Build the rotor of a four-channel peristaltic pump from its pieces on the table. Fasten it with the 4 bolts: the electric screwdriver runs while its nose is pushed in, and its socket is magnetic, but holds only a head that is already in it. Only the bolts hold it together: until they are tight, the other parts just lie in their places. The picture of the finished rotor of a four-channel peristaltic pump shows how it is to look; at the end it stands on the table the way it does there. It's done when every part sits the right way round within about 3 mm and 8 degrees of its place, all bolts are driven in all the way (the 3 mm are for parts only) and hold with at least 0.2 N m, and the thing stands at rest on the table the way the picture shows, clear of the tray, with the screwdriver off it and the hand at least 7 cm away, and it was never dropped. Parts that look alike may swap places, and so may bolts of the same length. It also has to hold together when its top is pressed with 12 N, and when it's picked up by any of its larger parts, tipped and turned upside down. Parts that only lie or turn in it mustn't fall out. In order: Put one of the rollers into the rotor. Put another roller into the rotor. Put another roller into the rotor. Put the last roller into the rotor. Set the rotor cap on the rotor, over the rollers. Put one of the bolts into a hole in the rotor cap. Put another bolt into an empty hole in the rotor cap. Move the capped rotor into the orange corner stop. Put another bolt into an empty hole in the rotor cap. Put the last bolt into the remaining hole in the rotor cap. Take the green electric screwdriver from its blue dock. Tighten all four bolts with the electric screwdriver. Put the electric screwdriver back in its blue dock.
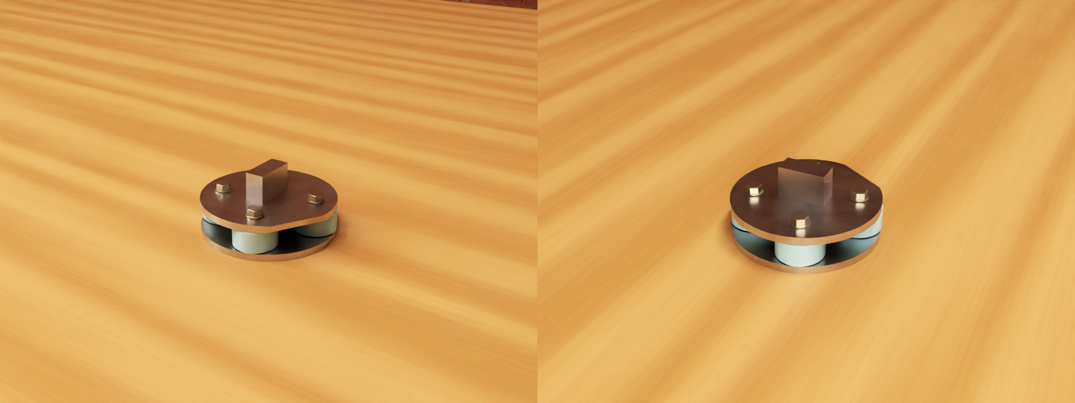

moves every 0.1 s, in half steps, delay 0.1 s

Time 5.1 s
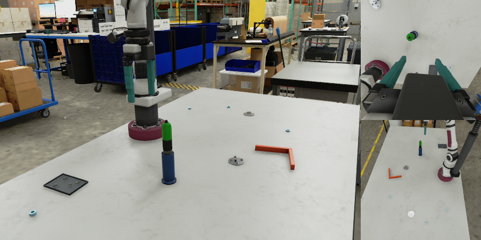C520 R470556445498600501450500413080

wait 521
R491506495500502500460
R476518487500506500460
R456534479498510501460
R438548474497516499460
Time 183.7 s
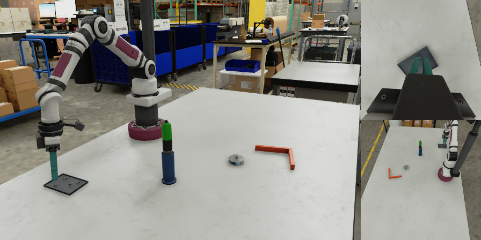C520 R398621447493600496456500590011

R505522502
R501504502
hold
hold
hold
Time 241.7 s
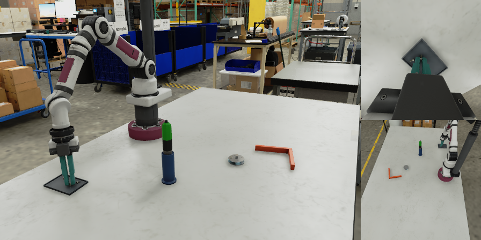C520 R408624446502600492403499474006

R553448534513474500500
R570456548520464504500
R577466553523458506500
R580474554524454508500
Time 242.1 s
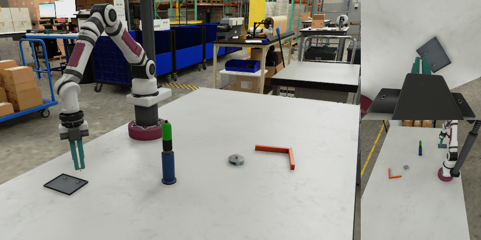C520 R417613452500600499409500459006

R579480552525450510500
R581482552526448512500
R584482553526446516500
R585482550523444520500
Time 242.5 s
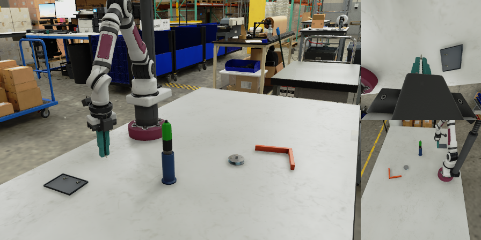C520 R435608463489598514430502429006

R585482545520444522500
R587484542517444525500
R591488540515444526500
R589492536511444526500
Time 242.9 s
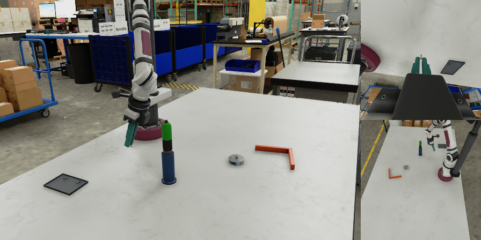C520 R453604472464592518464504407006

R589494532507444528500
R589494528502444528500
R592496524500444527500
R596500522495444527500
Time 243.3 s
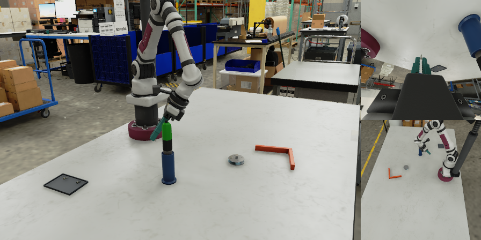C520 R473602479440580501505505400006

R597502521493444526500
R597504517489444523500
R600508513486444520500
R605512513483442520500
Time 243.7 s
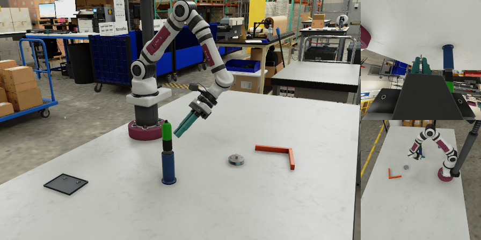C520 R494601483431566469544504410006

R606512512482442518500
R608512512480444514500
R610516511480446510500
R609520509481448507500
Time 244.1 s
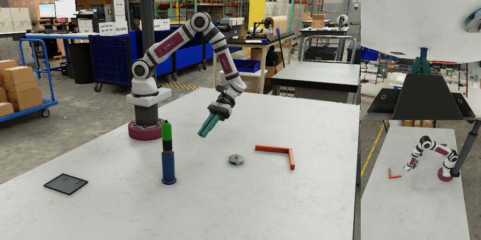C520 R517603485443550434576502436006

R607524505482450504500
R595532498483456502500
R579542493487462500500
R549542487491474500500
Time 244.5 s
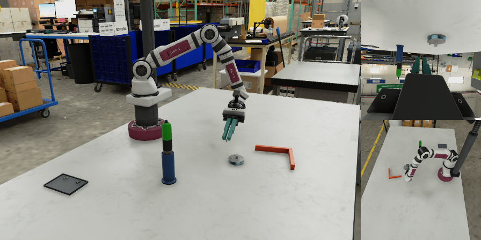C520 R540608486468537413594500465006

R519538484
R503526487
R500512496
hold
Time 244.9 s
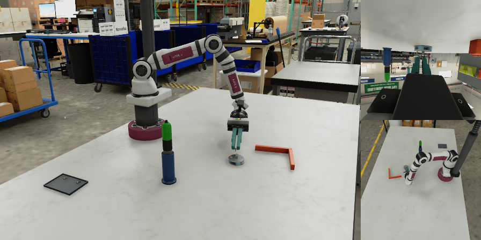C520 R546615483478533408597498476006

hold
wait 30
R496502493
R495504485497500499500
R495504485496500500500
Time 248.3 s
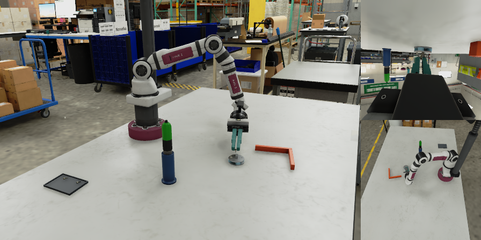C520 R546616482478533408597498476006

R496502493
hold
hold
hold
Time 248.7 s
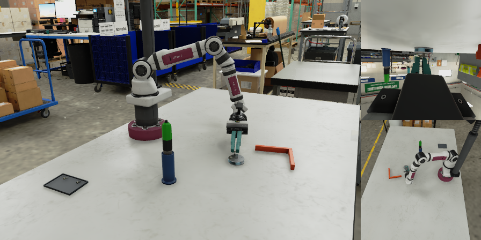C520 R545616480478531408597498476006

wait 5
R500506500
R500510500499500498500
R500508500
R502504499
hold
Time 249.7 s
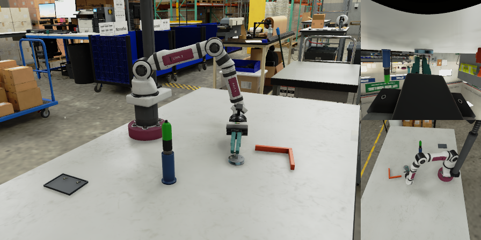C520 R545617480478531407597497476006

hold
hold
hold
hold
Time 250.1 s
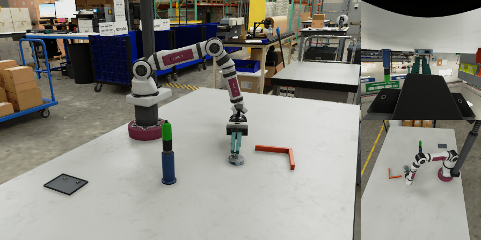C520 R545617480478530407597497476006

hold
hold
hold
R500502500
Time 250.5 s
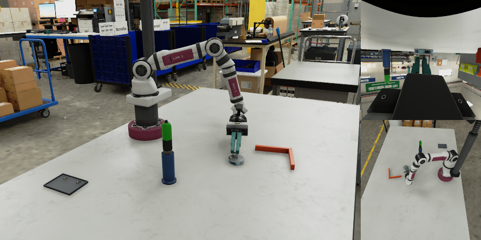C520 R545617480478530407597497476006

R500494500
R500490500500500500500
R500492500
hold
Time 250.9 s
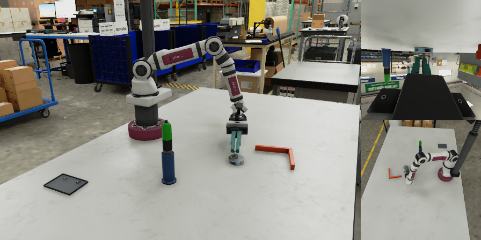C520 R545616480478531407597497476006

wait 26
R501502502
hold
hold
hold
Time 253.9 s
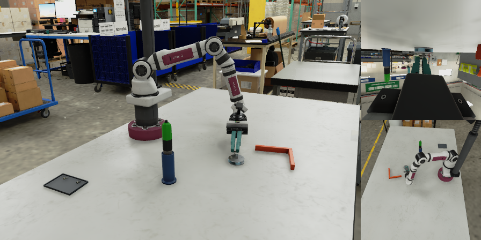C520 R545616481478531407597497476006

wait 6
R500504500
R500508500498500496500
R500508500
R502504499
R502502499499500498500
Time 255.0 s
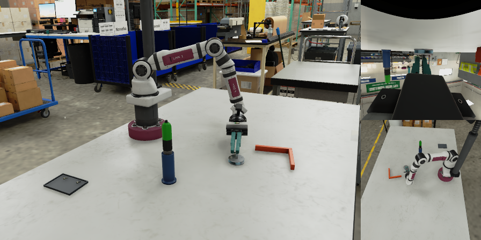C520 R545617481478530407597495476006

hold
hold
hold
hold
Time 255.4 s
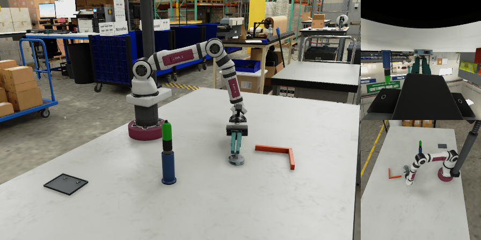C520 R546618481478530407597495476006

hold
hold
hold
hold
R500502500500500504500
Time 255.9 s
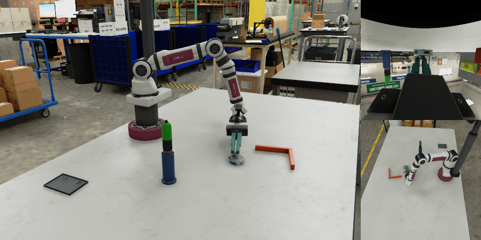C520 R546618481478530407597495476006

R500504500503500510500
R498504501504500509500
R498504501504500505500
R500502500
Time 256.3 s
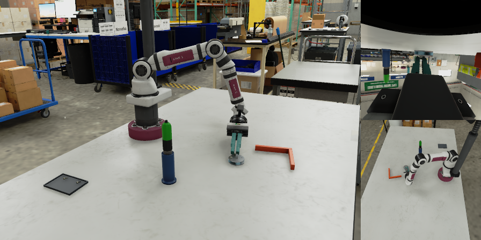C520 R545618481477531408597500476006

hold
hold
hold
hold
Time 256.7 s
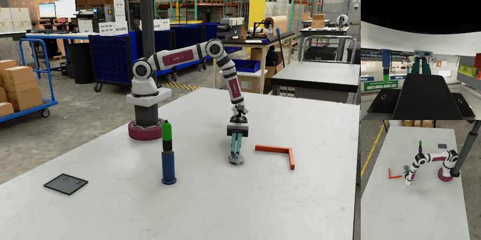C520 R545619481477531408597501476006

hold
hold
hold
hold
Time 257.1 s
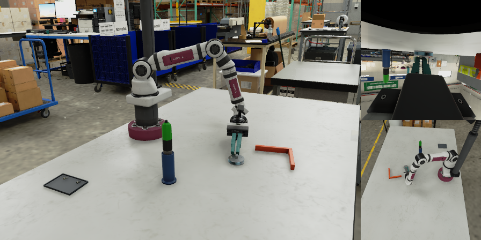C520 R545619481477531408597501476006

hold
hold
hold
hold
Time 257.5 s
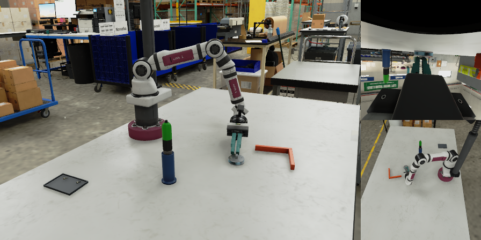C520 R545619481477531408597501476006

hold
hold
hold
hold
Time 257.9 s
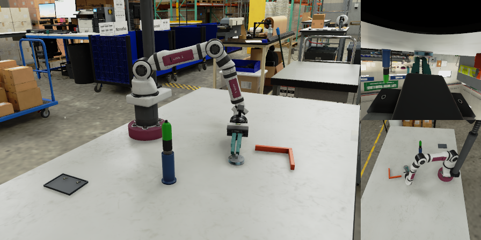C520 R545619481477531408597501476006

hold
hold
hold
hold
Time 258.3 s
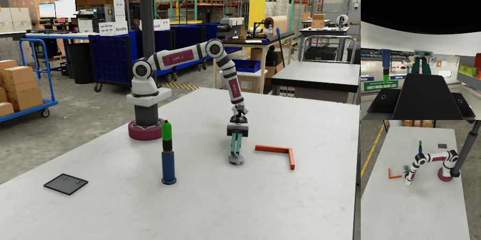C520 R545619481477531408597501476006

hold
hold
hold
hold
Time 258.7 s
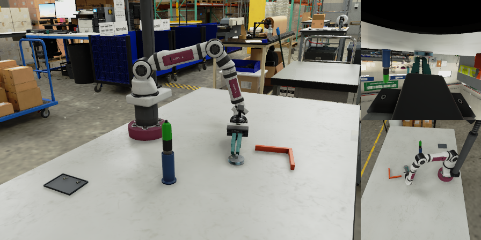C520 R545619481477531408597501476006

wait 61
R500500500500500500514
R500500500500500500504
hold
hold
R501494502
R504476513
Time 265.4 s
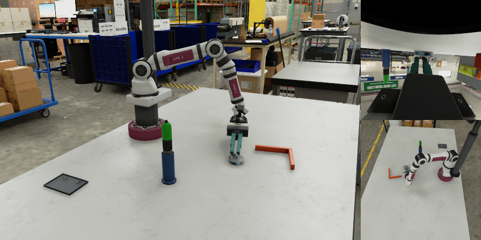C520 R545619481477531408597501476010

R507464523504506500500
R504468518518526496500
R504478507529544490540
R504484498535550485540
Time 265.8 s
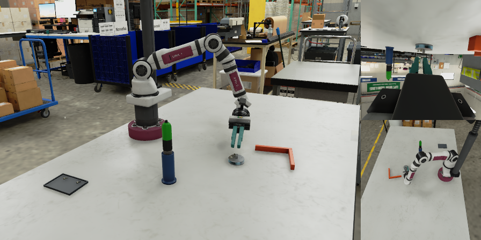C520 R546613484470537412595501468010

R502488495538552482540
R500494491538550477540
R498498487535546472534
R499500485532544466500
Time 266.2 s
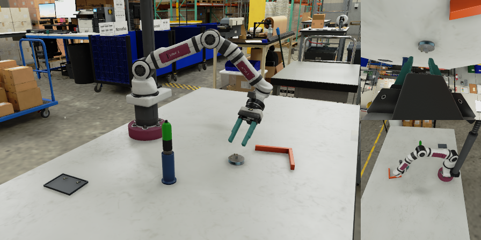C520 R546611483448563442576503435049

R498502487531544463500
R498500487527544460500
R500502487524544457500
R500504487520542455500
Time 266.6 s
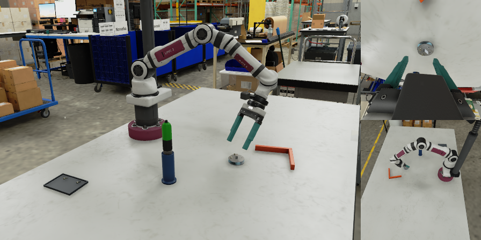C520 R545611481455586476552503414068

R497506486516540452500
R499508489511538454500
R501512493507532461500
R500516496504522471500
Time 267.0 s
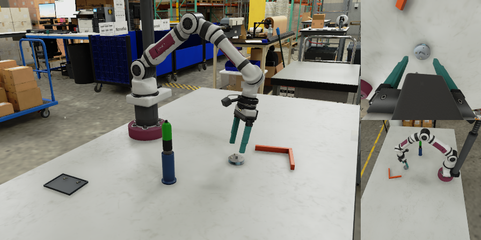C520 R545613478484599497524500403068

R499518498503514483500
hold
R500504500
R500500500500500500500
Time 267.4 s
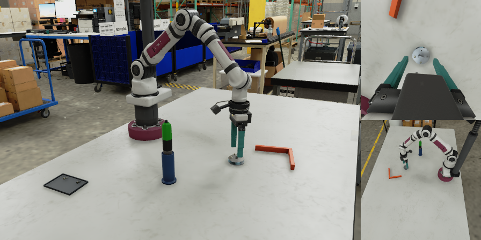C520 R545616478498600500512500401068

R500500500
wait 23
R500502500
R500514500500498500500
R500526500500496500500
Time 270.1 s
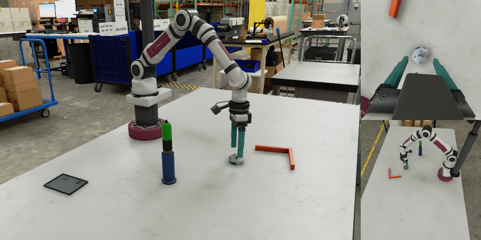C520 R545617478498600500512500401068

R500534500
R500536500500498500500
R500530500
R500520500
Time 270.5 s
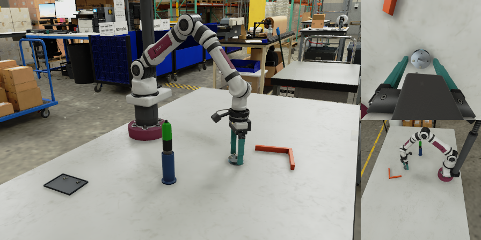C520 R545624478498600500514500401068

hold
R500502500
R499500498499500498460
R500500500499500498460
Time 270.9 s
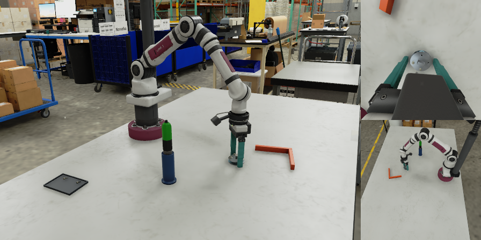C520 R545626478498600500514500401068

R500500500500500500460
R500500500500500500460
R500500500500500500460
R500500500500500500490
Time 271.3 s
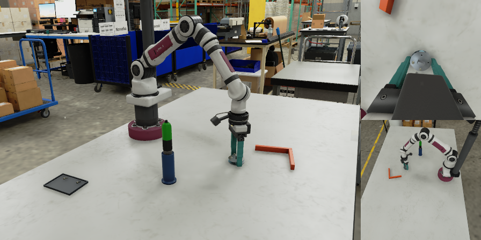C520 R545626478499600500515500401055

R500500500500500500490
R500500500500500500490
hold
hold
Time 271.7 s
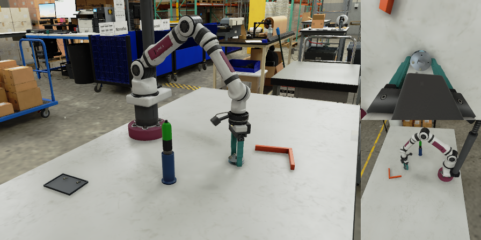C520 R545626478499600500515500401055

hold
hold
hold
hold
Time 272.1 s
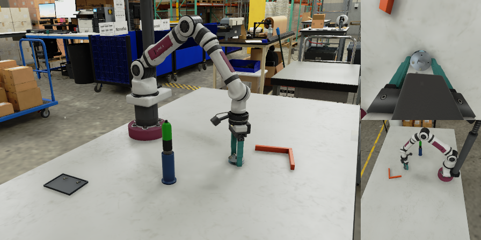C520 R545626478499600500515500401055

hold
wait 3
R504484500500502500500
R509464505500508500500
R523460511500526500500
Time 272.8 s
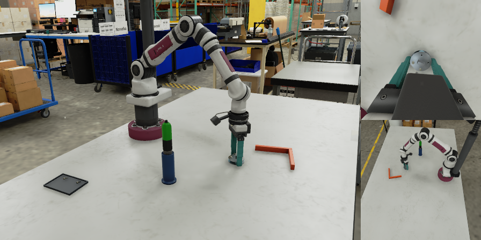C520 R546625478499600500514500401055

R540470514500548500500
R547484515501562502500
R545492514500566500500
R542494513499566498500
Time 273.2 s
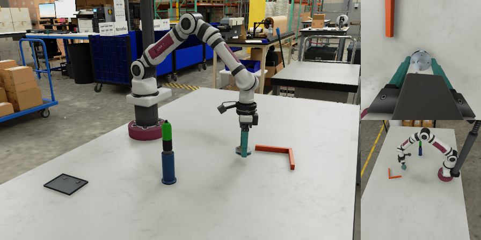C520 R552618480498600500482500402055

R542496513501564497500
R542498513501564497500
R543500515500566500500
R542500513500566500500
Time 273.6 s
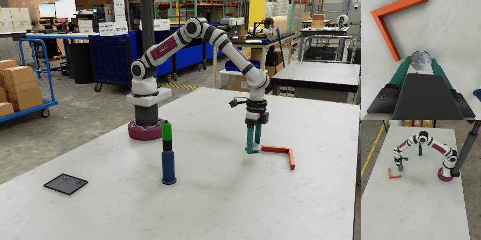C520 R561618483499600501437500422055

R542500513499566498500
R540502514499562498500
R541502516501556497500
R535506512501544497500
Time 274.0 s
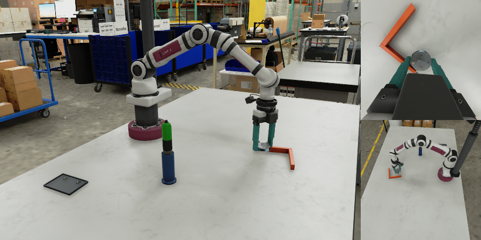C520 R570618487499600501408499461055

R524510508499530498500
R514510506500516500500
hold
hold
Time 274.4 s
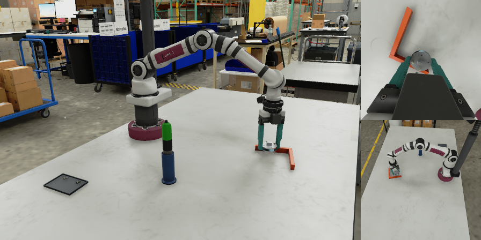C520 R575620490500600502401500484055

hold
hold
hold
hold
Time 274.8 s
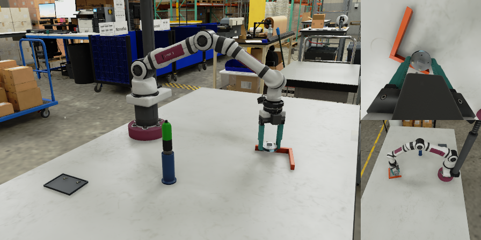C520 R576620490500600502401500484055

hold
hold
hold
hold
